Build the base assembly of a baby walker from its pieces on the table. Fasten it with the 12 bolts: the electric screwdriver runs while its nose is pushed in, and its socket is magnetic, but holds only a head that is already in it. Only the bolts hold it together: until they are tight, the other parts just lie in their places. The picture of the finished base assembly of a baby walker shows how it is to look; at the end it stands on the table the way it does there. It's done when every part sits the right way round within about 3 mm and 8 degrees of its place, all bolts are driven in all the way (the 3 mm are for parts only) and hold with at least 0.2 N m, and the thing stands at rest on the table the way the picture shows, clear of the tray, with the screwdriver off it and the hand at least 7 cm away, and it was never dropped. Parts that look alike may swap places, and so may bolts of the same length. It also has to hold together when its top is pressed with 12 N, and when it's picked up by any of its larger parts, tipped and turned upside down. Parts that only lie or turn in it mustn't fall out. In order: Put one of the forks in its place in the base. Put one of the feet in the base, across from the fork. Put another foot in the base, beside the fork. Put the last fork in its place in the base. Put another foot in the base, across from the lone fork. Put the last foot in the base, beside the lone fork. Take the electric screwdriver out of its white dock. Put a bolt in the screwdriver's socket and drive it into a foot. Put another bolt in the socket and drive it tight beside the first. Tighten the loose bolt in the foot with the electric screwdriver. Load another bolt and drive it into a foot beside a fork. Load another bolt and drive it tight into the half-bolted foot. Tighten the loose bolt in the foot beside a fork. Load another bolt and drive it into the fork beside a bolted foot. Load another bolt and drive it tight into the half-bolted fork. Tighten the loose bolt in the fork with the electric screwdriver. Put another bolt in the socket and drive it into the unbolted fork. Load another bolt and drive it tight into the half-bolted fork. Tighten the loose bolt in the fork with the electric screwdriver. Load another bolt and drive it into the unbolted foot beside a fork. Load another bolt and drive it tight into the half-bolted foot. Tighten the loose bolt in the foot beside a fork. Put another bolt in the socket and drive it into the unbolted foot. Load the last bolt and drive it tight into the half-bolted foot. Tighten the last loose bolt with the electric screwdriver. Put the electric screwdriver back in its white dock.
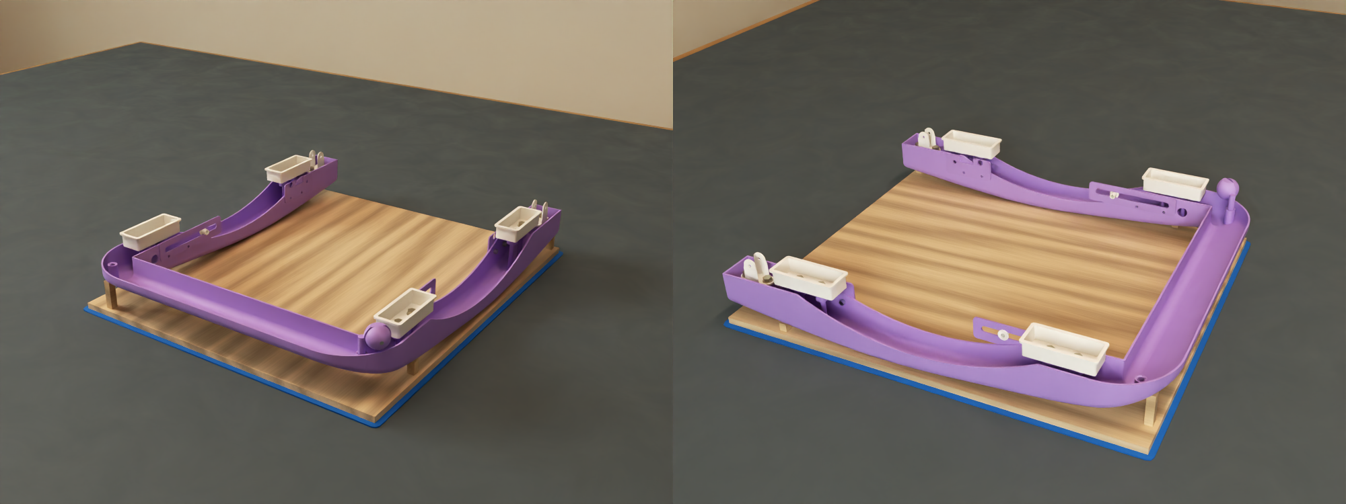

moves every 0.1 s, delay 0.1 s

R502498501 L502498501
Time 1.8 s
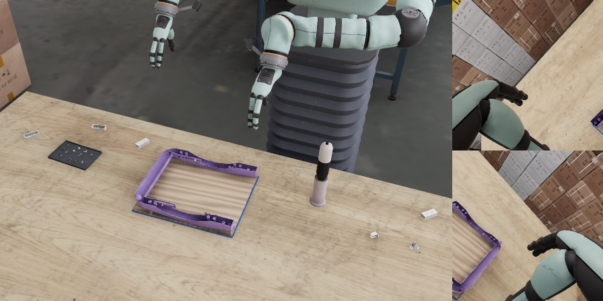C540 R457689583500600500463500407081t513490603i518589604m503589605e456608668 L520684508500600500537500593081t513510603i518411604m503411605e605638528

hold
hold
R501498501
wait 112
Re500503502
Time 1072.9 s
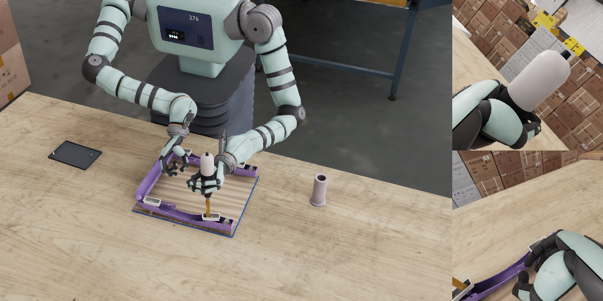C540 R468753528547559434412526460002t515528590i515551592m505536562e403706594 L479735499408498460460496592000t513468602i517463603m504465601e554748595

hold
hold
hold
hold
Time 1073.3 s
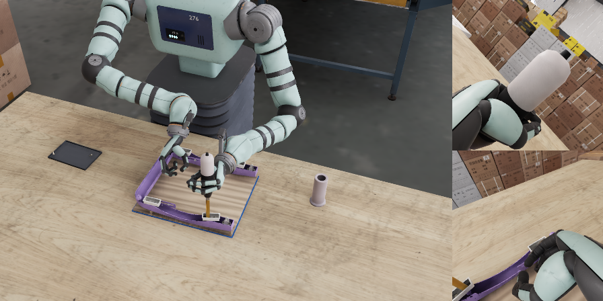C540 R468753528547559434412526460002t515528590i515551592m505536562e403706594 L479735499408498460460496592000t513469602i517463603m504465601e554748595

hold
hold
hold
hold
hold
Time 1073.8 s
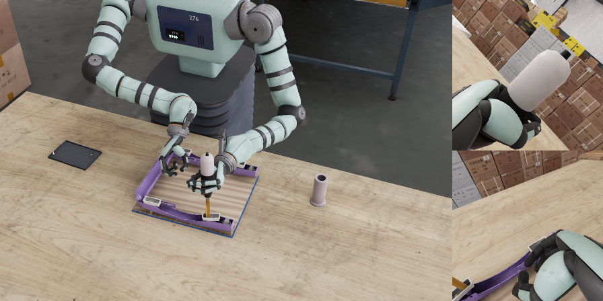C540 R468753528547559434412526460002t515528590i515551592m505536562e403706594 L479735499408498460460496592000t513469602i517463603m504465601e554748595

hold
hold
hold
hold
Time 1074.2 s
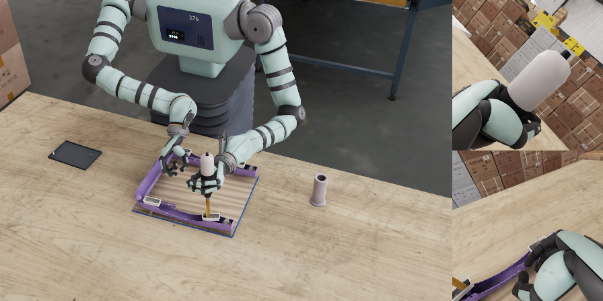C540 R468753528547559434412526460002t515528590i515551592m505536562e403706594 L479735499408498460460496592000t513469602i517463603m504465601e554748595

hold
hold
hold
hold
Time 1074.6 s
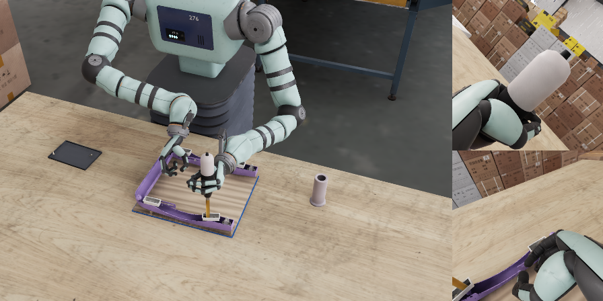C540 R468753528547559434412526460002t515528590i515551592m505536562e403706594 L479735499408498460460496592000t513469602i517463603m504465601e554748595

hold
hold
hold
hold
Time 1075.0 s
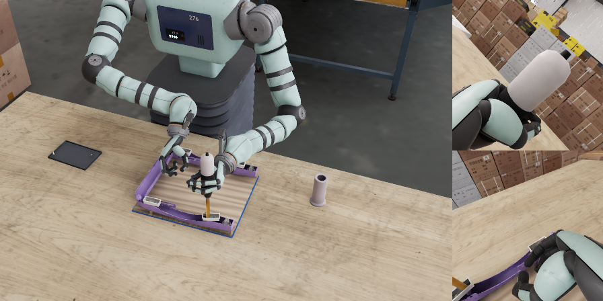C540 R468753528547559434412526460002t515528590i515551592m505536562e403706594 L479735499408498460460496592000t513469602i517463603m504465601e554748595

hold
hold
hold
hold
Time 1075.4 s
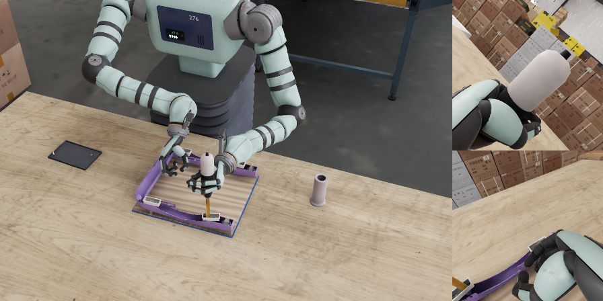C540 R468753528547559434412526460002t515528590i515551592m505536562e403706594 L479735499408498460460496592000t513469602i517463603m504465601e554748595

hold
hold
hold
hold
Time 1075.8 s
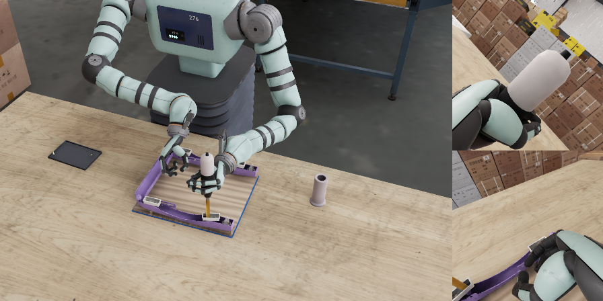C540 R468753528547559434412526460002t515528590i515551592m505536562e403706594 L479735499408498460460496592000t513469602i517463603m504465601e554748595

hold
hold
hold
hold
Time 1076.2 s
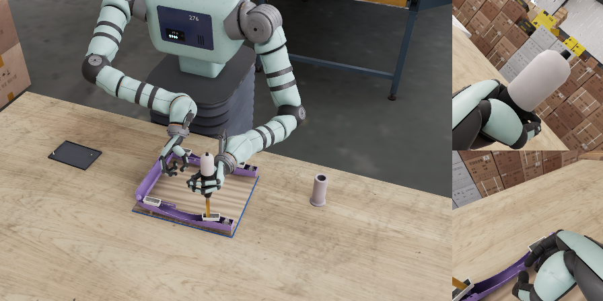C540 R468753528547559434412526460002t515528590i515551592m505536562e403706594 L479735499408498460460496592000t513469602i517463603m504465601e554748595

hold
hold
hold
hold
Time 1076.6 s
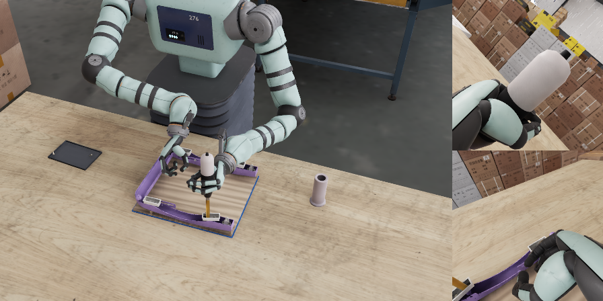C540 R468753528547559434412526460002t515528590i515551592m505536562e403706594 L479735499408498460460496592000t513469602i517463603m504465601e554748595

hold
hold
hold
hold
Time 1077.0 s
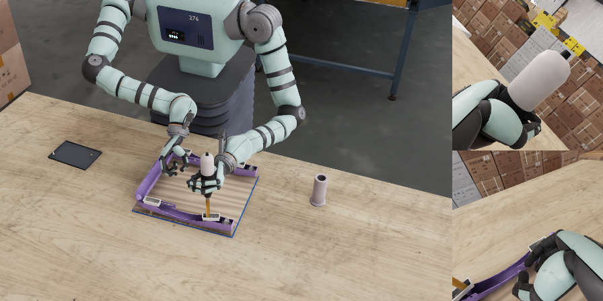C540 R468753528547559434412526460002t515528590i515551592m505536562e403706594 L479735499408498460460496592000t513469602i517463603m504465601e554748595

hold
hold
hold
hold
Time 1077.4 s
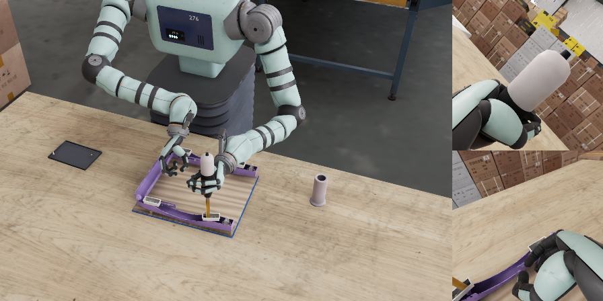C540 R468753528547559434412526460002t515528590i515551592m505536562e403706594 L479735499408498460460496592000t513469602i517463603m504465601e554748595

hold
hold
hold
hold
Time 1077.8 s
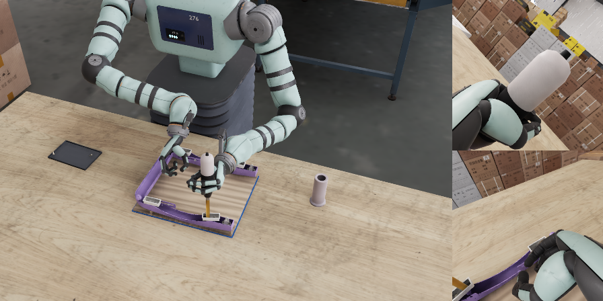C540 R468753528547559434412526460002t515528590i515551592m505536562e403706594 L479735499408498460460496592000t513469602i517463603m504465601e554748595

hold
hold
hold
hold
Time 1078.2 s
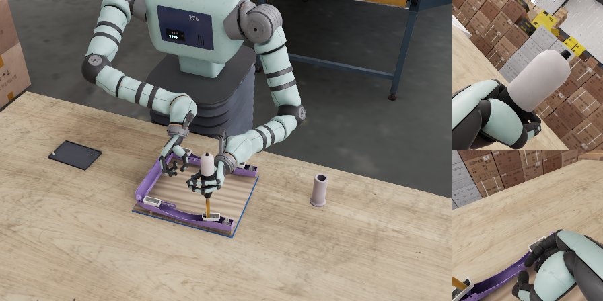C540 R468753528547559434412526460002t515528590i515551592m505536562e403706594 L479735499408498460460496592000t513469602i517463603m504465601e554748595

hold
hold
hold
hold
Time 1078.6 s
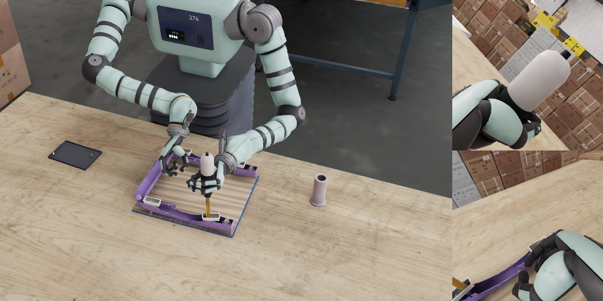C540 R468753528547559434412526460002t515528590i515551592m505536562e403706594 L479735499408498460460496592000t513469602i517463603m504465601e554748595

hold
hold
hold
hold
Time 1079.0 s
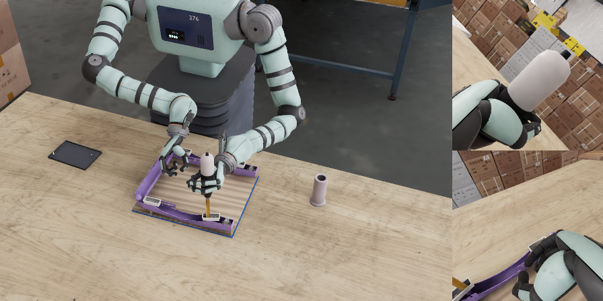C540 R468753528547559434412526460002t515528590i515551592m505536562e403706594 L479735499408498460460496592000t513469602i517463603m504465601e554748595

hold
hold
hold
hold
